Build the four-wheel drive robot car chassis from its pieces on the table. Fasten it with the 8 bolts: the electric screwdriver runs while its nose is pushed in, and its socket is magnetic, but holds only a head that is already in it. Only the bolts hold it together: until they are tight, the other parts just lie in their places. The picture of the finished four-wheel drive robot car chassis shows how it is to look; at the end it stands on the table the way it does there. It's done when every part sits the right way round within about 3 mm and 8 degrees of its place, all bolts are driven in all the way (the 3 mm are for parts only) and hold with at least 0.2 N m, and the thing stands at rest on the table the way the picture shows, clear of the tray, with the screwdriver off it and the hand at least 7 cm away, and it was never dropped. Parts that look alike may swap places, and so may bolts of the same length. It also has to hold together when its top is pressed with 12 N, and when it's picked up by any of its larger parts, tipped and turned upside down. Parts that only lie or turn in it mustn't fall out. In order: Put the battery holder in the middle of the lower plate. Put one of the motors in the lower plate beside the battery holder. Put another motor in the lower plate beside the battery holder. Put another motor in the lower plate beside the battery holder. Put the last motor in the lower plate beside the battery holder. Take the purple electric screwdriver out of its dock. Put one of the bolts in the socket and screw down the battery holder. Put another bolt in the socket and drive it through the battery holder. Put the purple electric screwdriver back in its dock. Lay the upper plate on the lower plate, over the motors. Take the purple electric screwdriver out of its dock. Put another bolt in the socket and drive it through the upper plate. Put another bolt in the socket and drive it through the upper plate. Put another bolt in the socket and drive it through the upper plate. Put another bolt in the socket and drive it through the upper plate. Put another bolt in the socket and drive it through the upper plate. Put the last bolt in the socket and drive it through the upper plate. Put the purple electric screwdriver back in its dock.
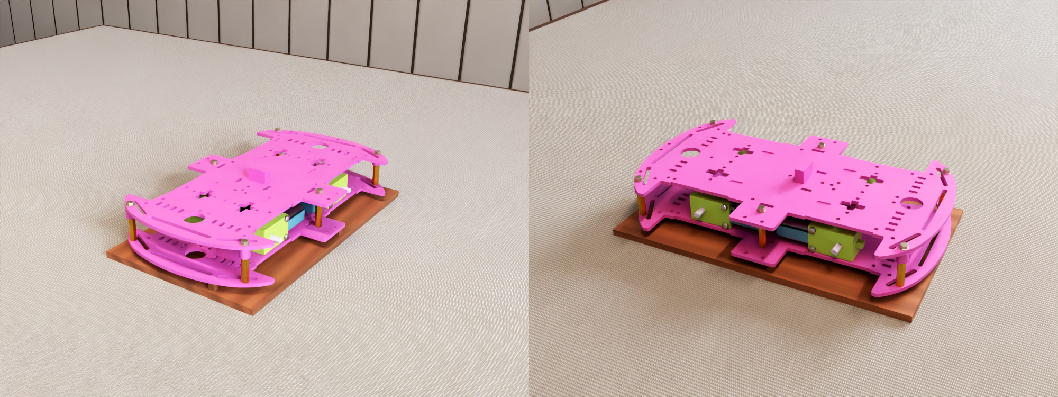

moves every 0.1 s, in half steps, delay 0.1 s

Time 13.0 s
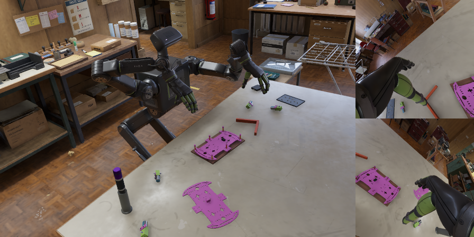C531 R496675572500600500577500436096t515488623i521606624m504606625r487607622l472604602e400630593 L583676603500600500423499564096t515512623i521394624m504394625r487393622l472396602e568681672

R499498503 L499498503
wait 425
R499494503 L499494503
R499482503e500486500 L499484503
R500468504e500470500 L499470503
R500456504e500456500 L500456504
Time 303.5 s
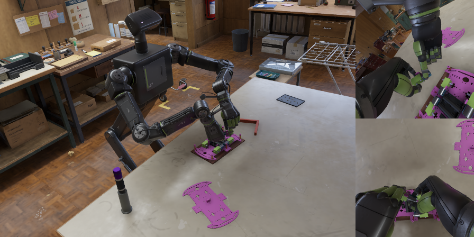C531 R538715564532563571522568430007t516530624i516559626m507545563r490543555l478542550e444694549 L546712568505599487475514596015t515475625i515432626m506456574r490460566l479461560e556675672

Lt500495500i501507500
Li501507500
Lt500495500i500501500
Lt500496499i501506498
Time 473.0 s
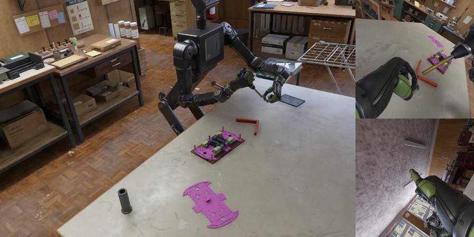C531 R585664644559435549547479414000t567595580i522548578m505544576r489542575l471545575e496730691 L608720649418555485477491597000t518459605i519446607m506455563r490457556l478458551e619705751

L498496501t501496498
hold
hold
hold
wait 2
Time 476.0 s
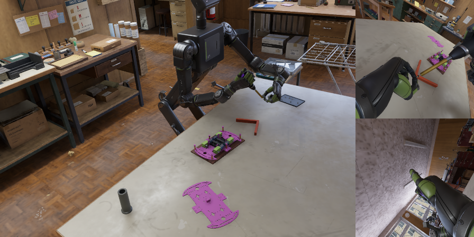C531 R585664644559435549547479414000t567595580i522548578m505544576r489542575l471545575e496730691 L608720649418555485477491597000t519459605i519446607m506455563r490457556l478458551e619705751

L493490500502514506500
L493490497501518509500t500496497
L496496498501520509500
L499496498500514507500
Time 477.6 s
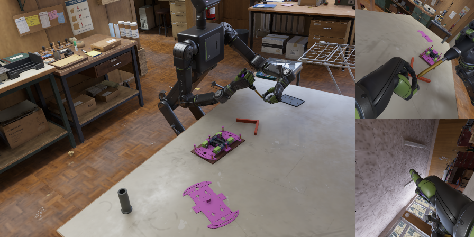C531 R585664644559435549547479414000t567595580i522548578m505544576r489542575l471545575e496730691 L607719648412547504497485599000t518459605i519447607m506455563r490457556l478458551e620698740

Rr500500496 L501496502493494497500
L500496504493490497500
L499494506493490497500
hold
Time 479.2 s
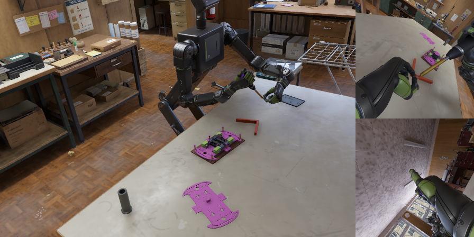C531 R585664644559435549547479414000t567595580i522548578m505544576r489542575l471545575e496730691 L608720649413549498492489599000t518458606i520448607m506455563r490457556l478458551e619701743

Lt500495497
hold
hold
hold
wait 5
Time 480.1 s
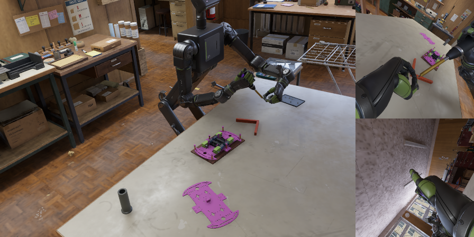C531 R585664644559435549547479414000t567595580i522548578m505544576r489542575l471545575e496730691 L608719649413549498492489599000t518458606i520448607m506455563r490457556l478458551e620701743

hold
hold
hold
hold
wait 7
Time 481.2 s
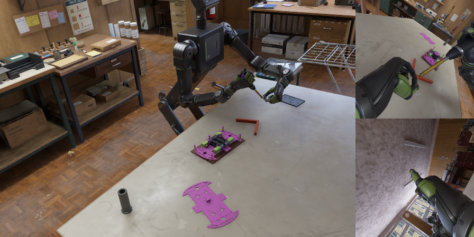C531 R585664644559435549547479414000t567595580i522548578m505544576r489542575l471545575e496730691 L608719649413549498492489599000t518458606i520448607m506455563r490457556l478458551e620701743

hold
hold
hold
hold
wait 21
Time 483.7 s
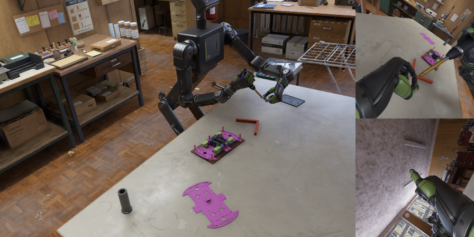C531 R585664644559435549547479414000t567595580i522548578m505544576r489542575l471545575e496730691 L608719649413549498492489599000t518458606i520448607m506455563r490457556l478458551e620701743

hold
hold
hold
hold
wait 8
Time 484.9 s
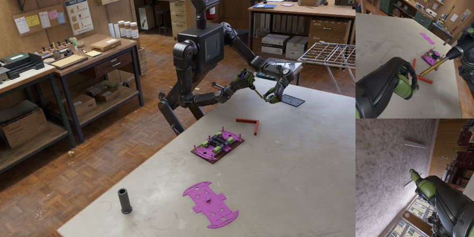C531 R585664644559435549547479414000t567595580i522548578m505544576r489542575l471545575e496730691 L608719649413549498492489599000t518458606i520448607m506455563r490457556l478458551e620701743

hold
hold
hold
hold
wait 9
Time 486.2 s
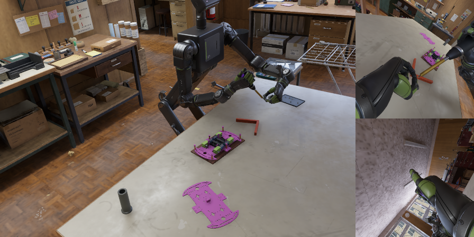C531 R585664644559435549547479414000t567595580i522548578m505544576r489542575l471545575e496730691 L608719649413549498492489599000t518458606i520448607m506455563r490457556l478458551e620701743

hold
hold
hold
hold
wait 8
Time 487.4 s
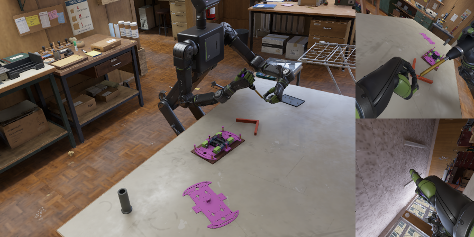C531 R585664644559435549547479414000t567595580i522548578m505544576r489542575l471545575e496730691 L608719649413549498492489599000t518458606i520448607m506455563r490457556l478458551e620701743

hold
hold
hold
hold
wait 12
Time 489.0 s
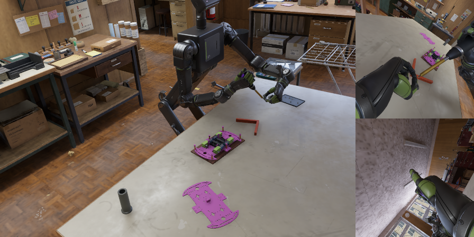C531 R585664644559435549547479414000t567595580i522548578m505544576r489542575l471545575e496730691 L608719649413549498492489599000t518458606i520448607m506455563r490457556l478458551e620701743

hold
hold
hold
hold
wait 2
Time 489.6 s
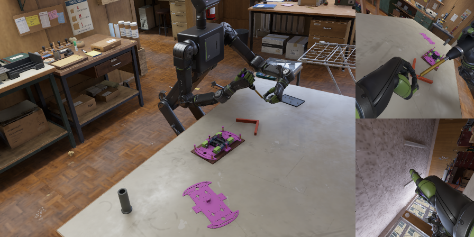C531 R585664644559435549547479414000t567595580i522548578m505544576r489542575l471545575e496730691 L608719649413549498492489599000t518458606i520448607m506455563r490457556l478458551e620701743

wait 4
Lt500499498i500500499m500500503r500501502l500501501
Lt500505500i499495501m500500506r500502506l501502505
Lt500509501i499491501m500501510r501503507l501503506
Li498491502m500501508r500501507l501502507
hold
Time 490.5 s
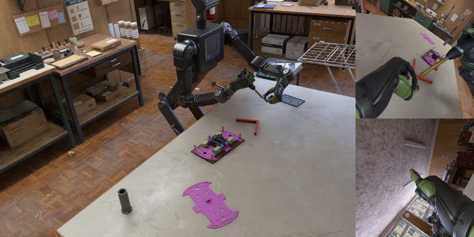C531 R585664644559435549547479414000t567595580i522548578m505544576r489542575l471545575e496730691 L608719649413549498492489599000t518462605i519444607m506456569r490460561l479460555e620701743

Li499498500m500500502r500500502
Lr500500502
hold
L507494503
R498494501 L518488505
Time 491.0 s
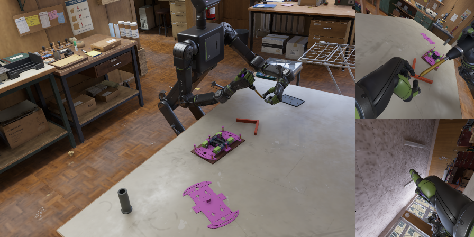C531 R585664644559435549547479414000t567595580i522548578m505544576r489542575l471545575e496730691 L608719649413549498492489599004t518467607i518439608m506456574r490460566l479461559e620701743

R493488500 L533480507
R485480495 L540474510498502497500
R470474483498500504500 L530478514494510487500
R458476467496500509500 L517484515489518476500
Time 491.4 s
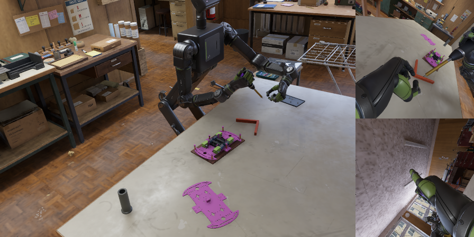C531 R584663643559435549547479414000t567595580i522548578m505544576r489542575l471545575e495730690 L615716650413549498492490599005t518467607i518439608m506456574r490460566l479461559e622698742

R447490446494500516500 L504486517486526466500
R440504429491500523500 L496486517484530460500
R440508420488500526500 L496490519483532459500
R440510420488500526500e423456428 L495492522483532459500
